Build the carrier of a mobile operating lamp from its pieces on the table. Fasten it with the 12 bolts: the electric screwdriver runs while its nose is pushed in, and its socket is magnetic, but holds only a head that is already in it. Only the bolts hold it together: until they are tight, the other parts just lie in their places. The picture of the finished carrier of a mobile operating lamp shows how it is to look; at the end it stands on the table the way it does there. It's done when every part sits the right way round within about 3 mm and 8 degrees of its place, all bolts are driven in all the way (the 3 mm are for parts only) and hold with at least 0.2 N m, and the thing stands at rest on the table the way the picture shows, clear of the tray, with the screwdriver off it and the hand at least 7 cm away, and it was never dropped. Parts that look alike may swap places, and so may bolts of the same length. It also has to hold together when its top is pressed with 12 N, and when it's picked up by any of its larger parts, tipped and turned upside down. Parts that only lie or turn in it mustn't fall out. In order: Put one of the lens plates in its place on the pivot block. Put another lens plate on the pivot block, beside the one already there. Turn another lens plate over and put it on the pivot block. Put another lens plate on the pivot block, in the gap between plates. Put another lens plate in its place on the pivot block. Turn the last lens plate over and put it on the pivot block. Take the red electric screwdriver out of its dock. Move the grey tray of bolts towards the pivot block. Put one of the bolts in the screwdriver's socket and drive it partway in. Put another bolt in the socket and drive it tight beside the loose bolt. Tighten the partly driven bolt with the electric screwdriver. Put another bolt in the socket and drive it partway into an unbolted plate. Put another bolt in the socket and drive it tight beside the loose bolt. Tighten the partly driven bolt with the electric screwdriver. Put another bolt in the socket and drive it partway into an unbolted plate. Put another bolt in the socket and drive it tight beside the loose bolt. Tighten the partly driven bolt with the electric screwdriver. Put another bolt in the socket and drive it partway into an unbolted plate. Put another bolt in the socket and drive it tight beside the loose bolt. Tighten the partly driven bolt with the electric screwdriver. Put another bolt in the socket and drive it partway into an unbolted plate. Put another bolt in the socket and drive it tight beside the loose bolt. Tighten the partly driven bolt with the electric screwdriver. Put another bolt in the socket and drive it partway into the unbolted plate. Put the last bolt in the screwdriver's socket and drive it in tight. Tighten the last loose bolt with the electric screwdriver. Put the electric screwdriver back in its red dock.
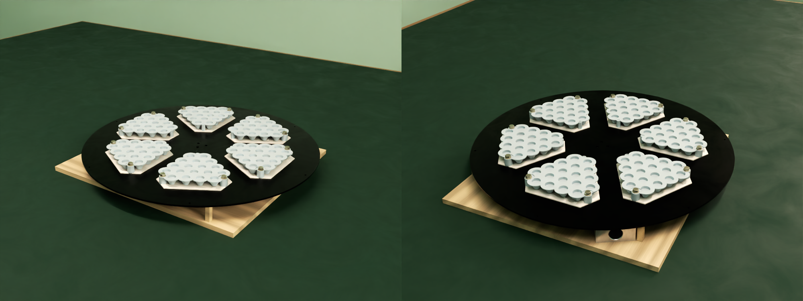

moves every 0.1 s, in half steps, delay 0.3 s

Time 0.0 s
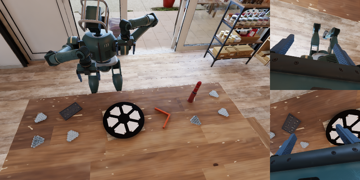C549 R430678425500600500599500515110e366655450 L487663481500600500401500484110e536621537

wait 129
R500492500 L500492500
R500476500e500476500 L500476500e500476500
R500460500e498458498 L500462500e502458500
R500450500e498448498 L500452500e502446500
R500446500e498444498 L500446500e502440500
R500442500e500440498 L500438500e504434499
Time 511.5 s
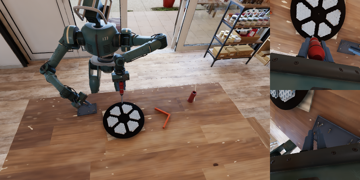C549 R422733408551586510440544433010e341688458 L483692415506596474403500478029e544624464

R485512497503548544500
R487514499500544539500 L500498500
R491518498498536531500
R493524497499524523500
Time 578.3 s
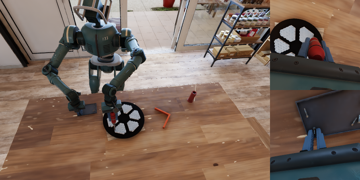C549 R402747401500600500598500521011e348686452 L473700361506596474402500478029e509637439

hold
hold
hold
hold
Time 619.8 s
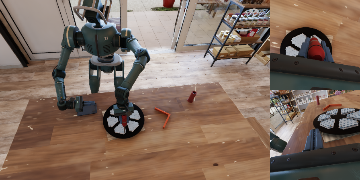C549 R432722410597513521521500402001e351708468 L490701358506596474402500479029e516638441

L500492500
L500488500
L498486500
L498488500
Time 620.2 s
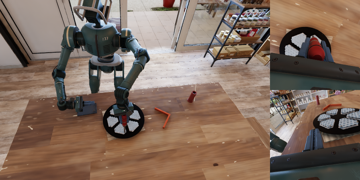C549 R432723410597513521521501402001e351708468 L490700358507596475404500473029e515637441

hold
hold
R500500500
hold
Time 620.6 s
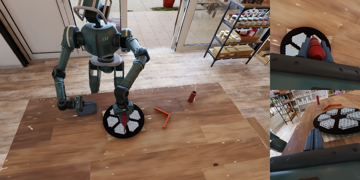C549 R432722410597513521521501402001e351708468 L490699358507596475404500473029e515637441

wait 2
L498496500
L494492501
L486490503
L477490505500502500500
L466492505
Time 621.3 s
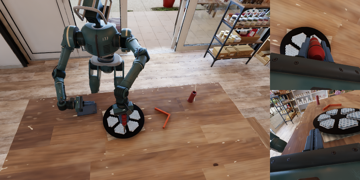C549 R432722409597513521521501402001e351708468 L489698358507596475404500473029e514637441

L457494507500504500500
L453496510
L451498510500504500500
L461502508500504500500
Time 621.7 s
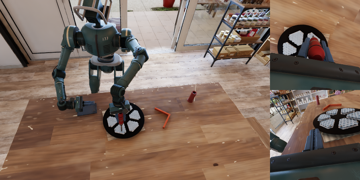C549 R432722410597513521521501402001e351708468 L483697359507596474403500474029e513635441

L471502508500504500500
L483502506
L492500502
hold
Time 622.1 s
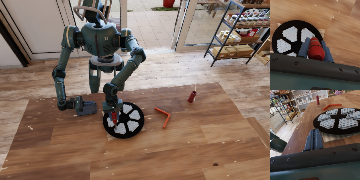C549 R432722410597513521521501402001e351708468 L474697361506596474403500478029e509635440

L500500500
hold
hold
hold
hold
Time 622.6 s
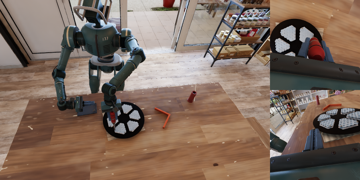C549 R432722410597513521521501402001e351708468 L472698361506596474402500478029e508635440

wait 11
L500502500
L500506500
hold
L500502500
L500502500
L500504502
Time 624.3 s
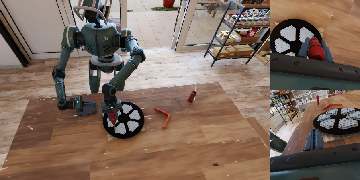C549 R432723410597513521521501402001e351708468 L473699361506596474402500478029e508635439

hold
hold
hold
hold
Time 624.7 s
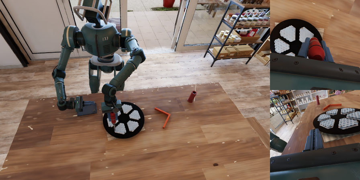C549 R432722410597513521521501402001e351708468 L473699361506596474402500478029e508636439

hold
hold
hold
hold
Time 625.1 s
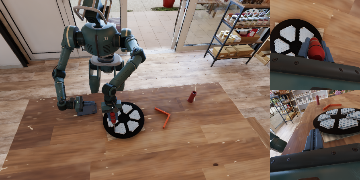C549 R432722410597513521521501402001e351708468 L473699361506596474402500478029e508636439

hold
hold
hold
hold
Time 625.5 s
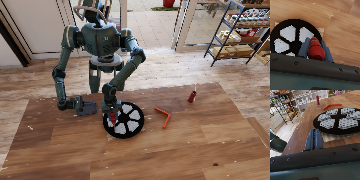C549 R432722410597513521521501402001e351708468 L473699361506596474402500478029e508636439

hold
hold
L501502504
L501500504
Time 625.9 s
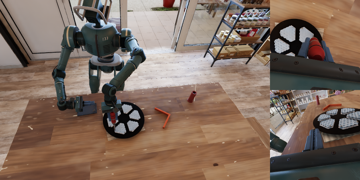C549 R432722410597513521521501402001e351708468 L473699361506596474402500478029e508636439

hold
L500496502
hold
hold
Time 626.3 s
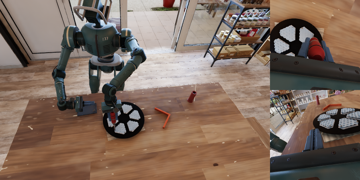C549 R432723409597513521521501402001e351708468 L473700362506596474402500478029e509635440

L500496500
L500498500
L500500502
L501502504
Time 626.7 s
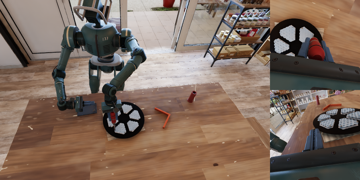C549 R432723409597513521521501402001e351708468 L473700362506596474402500478029e509635440

hold
L500504502
L500506500
L500508500
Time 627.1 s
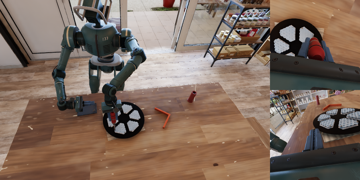C549 R432722410597513521521501402001e351708468 L473700362506596473402500478029e509636440

L500512500
L500512500
hold
hold
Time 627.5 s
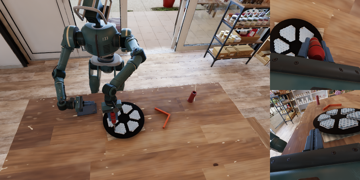C549 R432722410597513521521501402001e351708468 L473700362506596474402500478029e509636440

L500510502
hold
L500510502
hold
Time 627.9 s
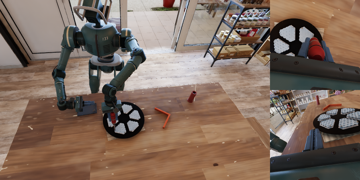C549 R432722410597513521521501402001e351708468 L473700362506596474402500478029e509636439

L500512502
hold
L502510500
hold
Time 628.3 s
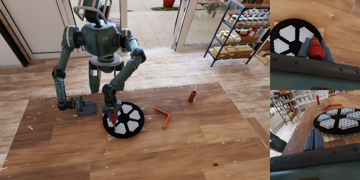C549 R432722410597513521521501402001e351708468 L473701362506596473402500478029e509636439

hold
L500510502
hold
hold
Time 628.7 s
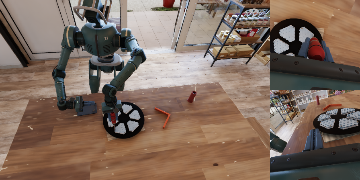C549 R432722410597513521521500402001e351708468 L473701362505596474402500478029e509636439

hold
L500510502
L500510500
hold
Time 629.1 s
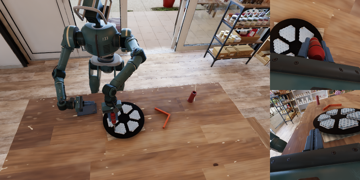C549 R432722410597513521521501402001e351708468 L473701362506596473402500478029e509636439

hold
hold
hold
hold
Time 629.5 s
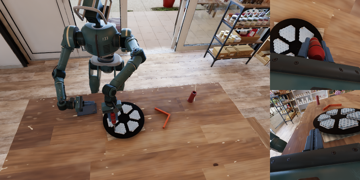C549 R432722410597513521521500402001e351708468 L473701362506596474402500478029e509636439

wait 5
L498506500
L498500498
L498500498502496500500
L500502498500490500500
L500500500
L502496500500496502500
L502492500
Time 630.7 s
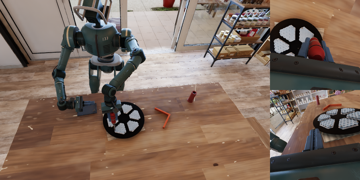C549 R432722410597513521521501402001e351708468 L472700361507596474403500477029e508636439

L500490500
L498488500
hold
hold
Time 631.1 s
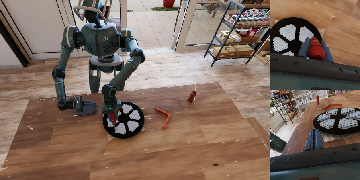C549 R432723409597513521521501402001e351708468 L473700361507597475404500473029e508636439

hold
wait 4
L500496500
L500492502
L498484502
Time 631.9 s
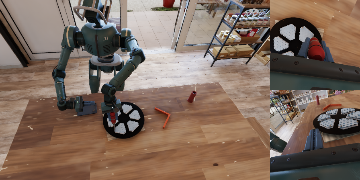C549 R432722409597513521521501402001e351708468 L473699361507597475404500473029e507636439

L493474508500504500500e499478504
L485466515500506500500
L476464530500512500500
L462466543502518500500
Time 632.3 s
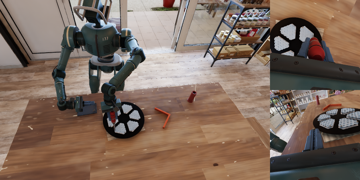C549 R432723409597513521521501402001e351708468 L473698361507597475404500473029e508635439

L447466558502524500500
L435468569502528500500
L434472567500528500500
L437476562500526502500
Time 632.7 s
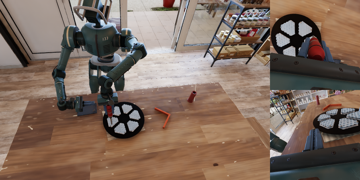C549 R432723409597513521521501402001e351708468 L466690369504597475401500484029e509629442

L438478564502528502500
L434474567500528500500
L429472570500530500500e484472510
L429472570500530500500
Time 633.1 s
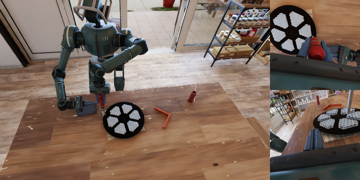C549 R432723410597513521521501402001e351708468 L452684384498597474400500505029e511623444

L438480564500526500500
L448492556500522500500
L460500543498516502500
L473506528498512502500
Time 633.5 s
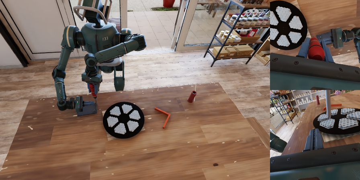C549 R432723410597513521521501402001e351708468 L438679398494597475403500525029e508617446

L489506515500506500500
L499506504
hold
hold
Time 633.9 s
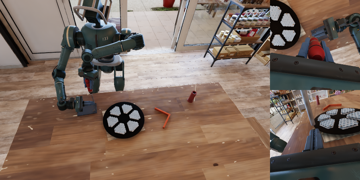C549 R432722410597513521521501402001e351708468 L429679408490596475408500538029e506616447

L500498500
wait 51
L500502500
L502508500
L502512500
L502508500
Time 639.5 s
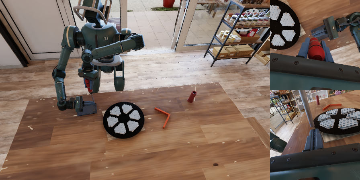C549 R432723410597513521521501402001e351708468 L429680408490596475408500538029e505616446

L502504502500488500500
L502502502500462500500
L504502499502444500500e471478506
L504502499502436500500
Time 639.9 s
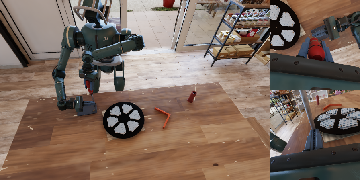C549 R432723410597513521521501402001e351708468 L430682408490596475408500538029e506617446

L504502501500436500500
L506502501500436500500
L506502499500436500500
R500496500500500498500 L504502499500436498500
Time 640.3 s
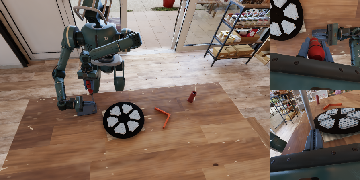C549 R432723410597514521521501402001e351708468 L430682408498597474400500508029e500613447

L504502501500436498500e464490503
L505502503500436500500
L503504504500450500500
L502504502500474500500
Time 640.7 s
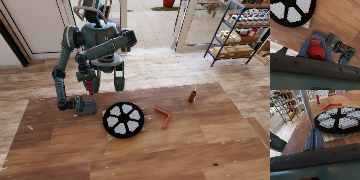C549 R432723410597514521521501402001e351708468 L432682407512597477411500455029e493611448

hold
hold
hold
hold
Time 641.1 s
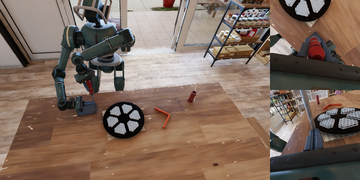C549 R432723410597514521521500402001e351708468 L432682408519597483432500426029e488610448

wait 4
L498502500500514500500
L498502498500540500500
L498504498500558500500
L497502496500566500500e531504500
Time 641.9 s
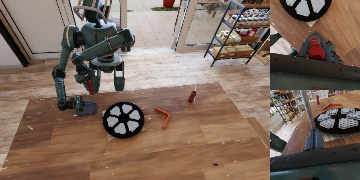C549 R432723410597514521521500402001e351708468 L433682408519597483433500426029e488610448

L495502497500566500500
L496500499500566500500
L496500501500566500500
L498500500500564500500
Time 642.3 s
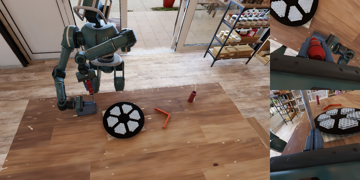C549 R432723410597513521521500402001e351708468 L432683407512597477411500455029e493611448

L496502501500564500500e532514495
L496502501500564500500
L496502501500552500500
L498500500500526500500
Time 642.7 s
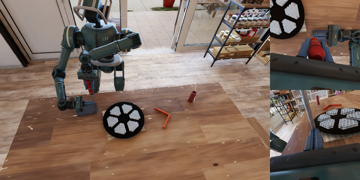C549 R432723410597513521521500402001e351708468 L431682407497596474400500509029e501614447

L500500500
hold
hold
hold
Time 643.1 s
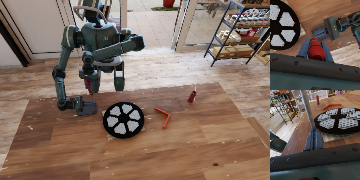C549 R432723410597513521521500402001e351708468 L430683408490596476408500538029e506617446

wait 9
R500498500500500500514
R500498500500500500506
hold
hold
hold
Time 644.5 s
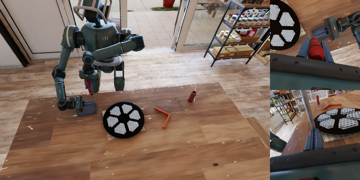C549 R432723410597514521521501402005e351708468 L430683408490596476408500538029e506617446

hold
L498500500
hold
L498498500
R496498499 L500494500
R492498500500500500505 L500488502
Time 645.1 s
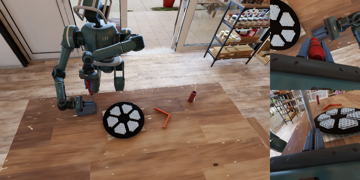C549 R432723410597514521521500402005e351708468 L430683408490596476408500538029e506617446

R489502498503502505500 L506480501
R488504500509502512500 L512472500500498500500
R489506504517504523500 L528476498500492500500
R493510508523508532500 L544484497500488500500
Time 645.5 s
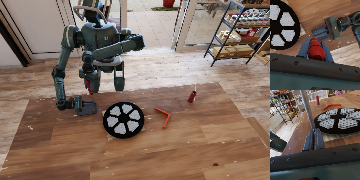C549 R431722409597513521521500402005e351707468 L430682408490596476408500538029e506617446

R498516509527512543500 L569496496502486500500e549494520
R498518511531516551500 L587504494502482500500
R499518513531520551500 L597508494500478500500
R499518513529522549500e483474487 L599512496500478500500
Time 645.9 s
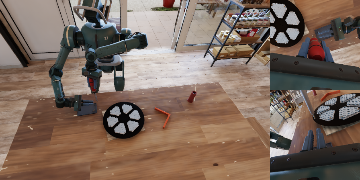C549 R429724410593530520514519403010e346705468 L438677407491597475405500532029e511615448

R498516511526526548500 L597512496502478498500
R496516511524528546500 L593510497502478498500
R497516513524532548500 L593510497500480500500e557510537
R497514513523536550500 L597510496500480500500
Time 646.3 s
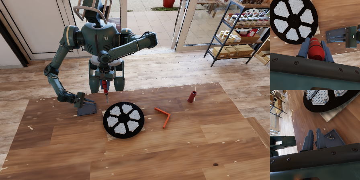C549 R429728413579559517488541410010e340698465 L459680405495597475401500517029e526617454

R497512513518538547500 L597512496500478500500
R495512513516538546500 L596516498500478498500
R494512511511540545500 L594516501500480498500
R494512509509540543500 L594514501500480500500e544522544
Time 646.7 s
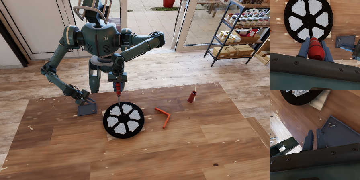C549 R428732416557581512451545425010e340692460 L480682404500597475400500501029e539620462

R494510509505544542500 L584518501498482500500
R494510509503546544500 L565524499498484500500
R496514509500540539500 L543530499500490498500
R498520509498534531500 L524532499500494500500
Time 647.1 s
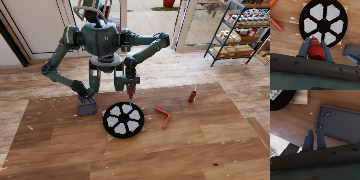C549 R427734418534594507423532445010e344687455 L499686404503597475401500487029e550625470

R497524507498524521500 L510524498500498500500
R499526504499514515500 L505514497
R498522502500508508500 L502508498
R498516502
